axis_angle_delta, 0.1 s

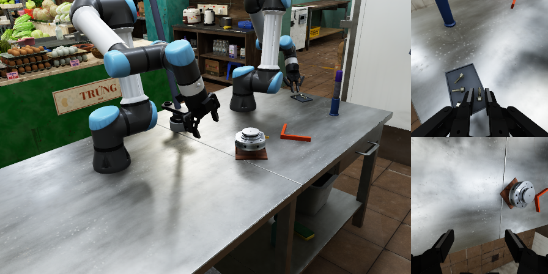R 463 -264 231, -1 34 -94, 1 94 34, 85. L 190 750 55, 49 -45 -74, -68 -73 0, 20. Camera 1184 -959 673, -65 62 -43, 70 71 -4

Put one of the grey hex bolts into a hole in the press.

right position: 0.0 0.0 0.0; rotation: -0.99 -0.14 0.01 0.1
left position: 0.0 0.0 -0.5; rotation: -0.78 0.29 0.55 0.2; gripper: 2.0
